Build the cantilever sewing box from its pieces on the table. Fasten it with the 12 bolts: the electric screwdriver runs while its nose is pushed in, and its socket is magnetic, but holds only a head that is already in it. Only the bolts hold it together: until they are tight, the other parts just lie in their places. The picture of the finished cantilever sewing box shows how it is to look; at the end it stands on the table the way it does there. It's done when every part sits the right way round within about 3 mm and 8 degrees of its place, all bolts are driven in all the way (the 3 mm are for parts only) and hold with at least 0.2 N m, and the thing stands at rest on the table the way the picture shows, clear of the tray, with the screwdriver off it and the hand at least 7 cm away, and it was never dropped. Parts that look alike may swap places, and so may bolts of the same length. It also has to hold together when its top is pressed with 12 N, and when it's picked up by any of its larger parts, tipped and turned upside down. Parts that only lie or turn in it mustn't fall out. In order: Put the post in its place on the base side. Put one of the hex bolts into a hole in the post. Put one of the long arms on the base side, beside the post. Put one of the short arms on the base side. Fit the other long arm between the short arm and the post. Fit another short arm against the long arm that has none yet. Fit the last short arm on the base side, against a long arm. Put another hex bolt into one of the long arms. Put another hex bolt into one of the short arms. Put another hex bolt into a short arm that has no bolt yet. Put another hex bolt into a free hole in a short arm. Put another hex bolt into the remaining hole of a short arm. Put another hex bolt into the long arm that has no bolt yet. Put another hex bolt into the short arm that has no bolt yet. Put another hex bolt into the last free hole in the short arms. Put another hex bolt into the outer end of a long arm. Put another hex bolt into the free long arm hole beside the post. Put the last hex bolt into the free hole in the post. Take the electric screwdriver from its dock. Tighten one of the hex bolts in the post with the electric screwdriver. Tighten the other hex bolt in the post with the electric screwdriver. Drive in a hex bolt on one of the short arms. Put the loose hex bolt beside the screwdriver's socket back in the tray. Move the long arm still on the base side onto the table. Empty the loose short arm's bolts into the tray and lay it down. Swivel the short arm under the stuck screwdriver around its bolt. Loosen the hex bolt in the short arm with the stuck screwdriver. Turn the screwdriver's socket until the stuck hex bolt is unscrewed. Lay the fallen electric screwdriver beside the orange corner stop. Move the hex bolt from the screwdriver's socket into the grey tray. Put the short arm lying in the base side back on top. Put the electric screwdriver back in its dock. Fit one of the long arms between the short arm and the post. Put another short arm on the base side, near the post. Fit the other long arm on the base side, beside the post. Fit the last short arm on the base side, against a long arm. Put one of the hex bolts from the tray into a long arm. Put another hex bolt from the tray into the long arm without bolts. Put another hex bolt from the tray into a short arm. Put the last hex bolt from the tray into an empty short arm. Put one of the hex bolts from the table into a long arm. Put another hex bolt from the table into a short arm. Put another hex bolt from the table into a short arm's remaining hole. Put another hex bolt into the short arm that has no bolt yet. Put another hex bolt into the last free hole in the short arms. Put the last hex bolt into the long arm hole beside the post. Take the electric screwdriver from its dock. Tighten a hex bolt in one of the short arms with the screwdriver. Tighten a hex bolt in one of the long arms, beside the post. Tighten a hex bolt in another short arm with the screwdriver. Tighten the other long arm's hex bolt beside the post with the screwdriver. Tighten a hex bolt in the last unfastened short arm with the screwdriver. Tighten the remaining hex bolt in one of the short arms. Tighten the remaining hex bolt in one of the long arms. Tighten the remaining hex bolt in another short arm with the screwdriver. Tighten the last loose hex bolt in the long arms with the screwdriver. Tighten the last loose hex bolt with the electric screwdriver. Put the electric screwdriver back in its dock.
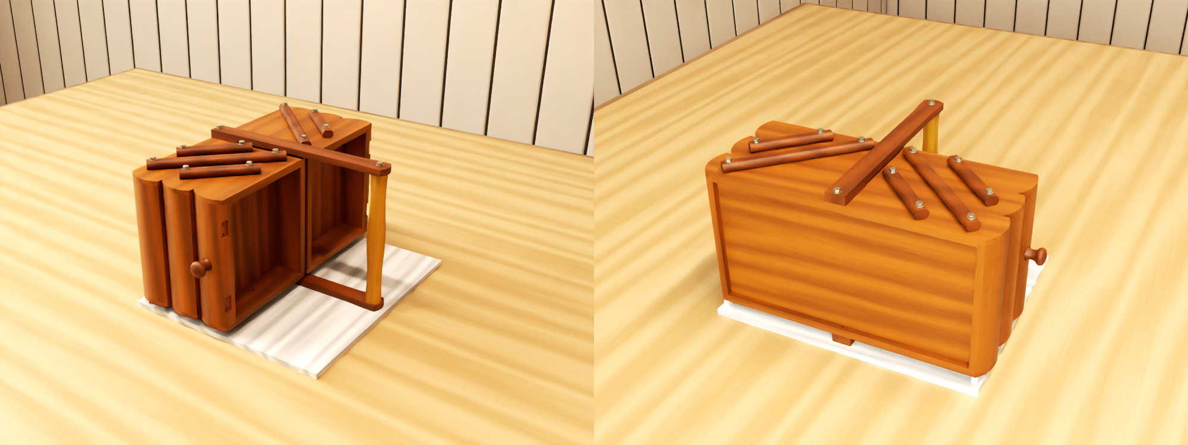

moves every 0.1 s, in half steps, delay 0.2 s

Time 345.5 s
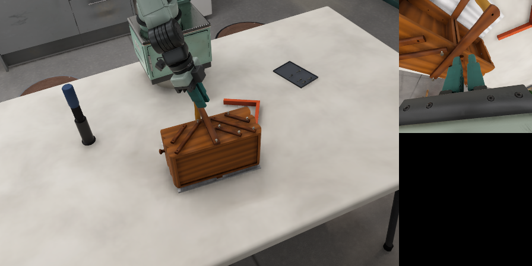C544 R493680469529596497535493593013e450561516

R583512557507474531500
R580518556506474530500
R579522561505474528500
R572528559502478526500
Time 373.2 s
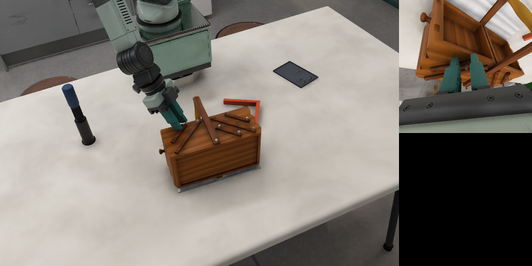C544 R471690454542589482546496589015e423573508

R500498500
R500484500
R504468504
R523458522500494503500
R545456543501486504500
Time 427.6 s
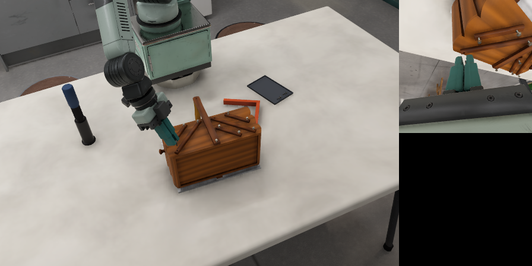C544 R468683430540590481546499589006e435576501

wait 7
R500502500
R500508500500500497500
R500512500
R499510501501500499500
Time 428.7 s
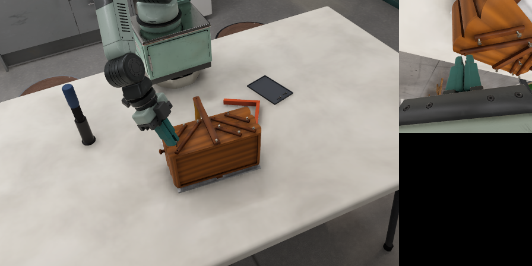C544 R468683430540590481545499589006e435576501

R499508501501500499500
R499510499
R500508500
R500506500
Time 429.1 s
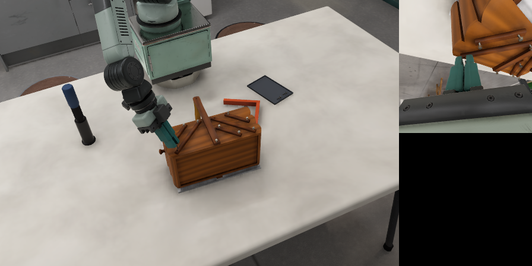C544 R468686431542589482546497589006e434578500

R500504500
R500504500
R500504500
R500506500
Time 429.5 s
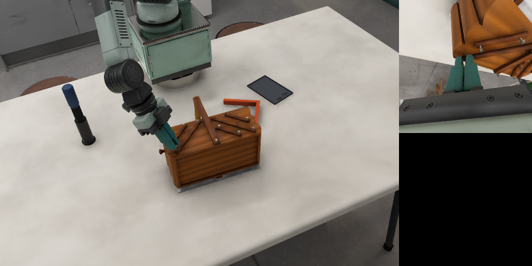C544 R468687431542589482546497589006e433578499

hold
R500500500
hold
hold
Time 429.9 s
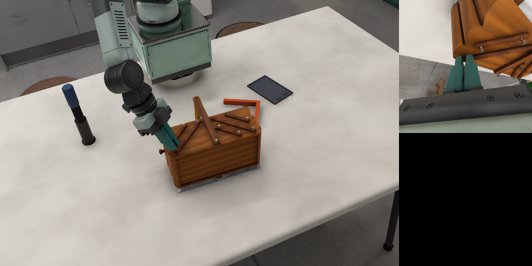C544 R468687431542589481545497589006e433578499

hold
hold
hold
hold
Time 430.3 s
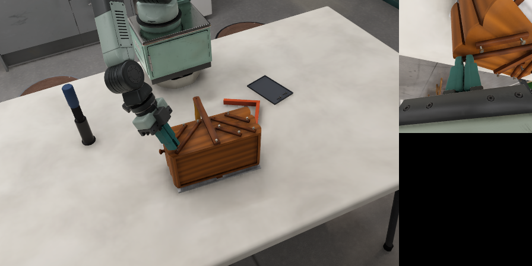C544 R468687431542589482546497589006e433578499

hold
hold
hold
hold
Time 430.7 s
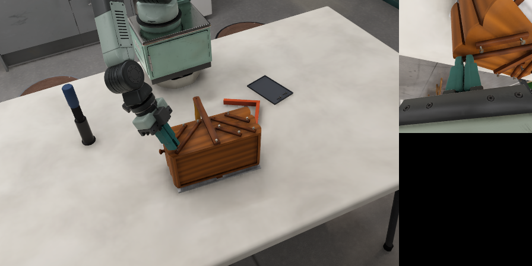C544 R468687431542589482546497589006e433578499

hold
hold
R499502499
hold
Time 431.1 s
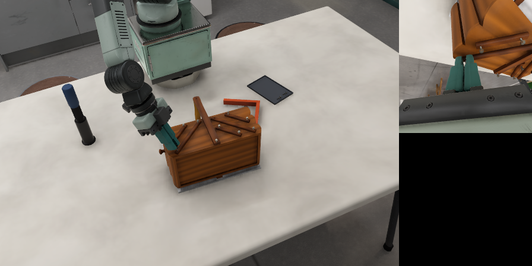C544 R468687431542589482546497589006e433578499

hold
hold
R500502500
hold
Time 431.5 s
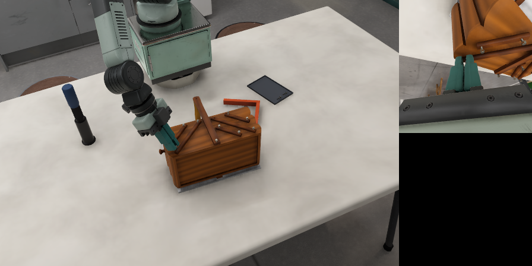C544 R468687430542589482546497589006e433579499

R500502500
R500504500
hold
R501504501
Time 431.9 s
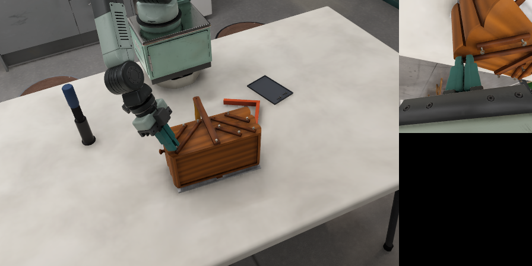C544 R468688430542589482546497589006e433579499

hold
R501504499
R501504499
R500504500
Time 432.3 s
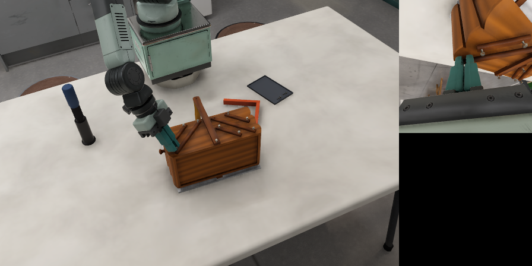C544 R468689430542589481546497589006e433580499

R500504500
R500504500
R500506500
hold
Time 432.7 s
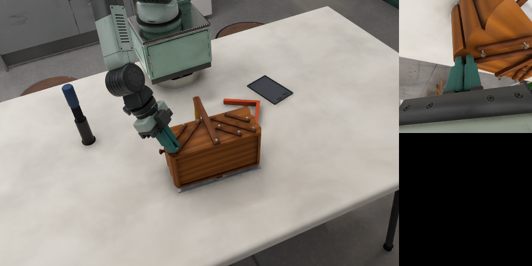C544 R468689430542589482546497589006e433580498

R500500500
hold
hold
hold
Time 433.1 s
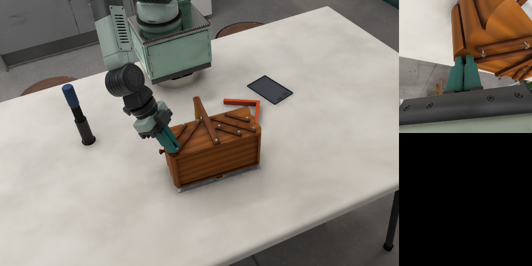C544 R468689430542589482546497589006e433580498

hold
hold
hold
hold
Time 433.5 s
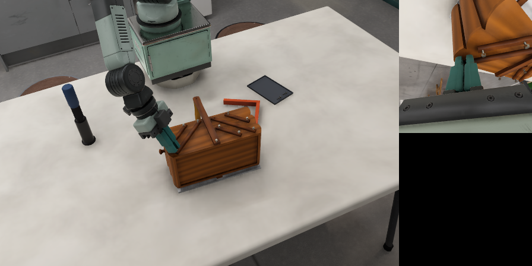C544 R468689430542589482546497589006e433580498

hold
hold
R499502501499500501500
hold
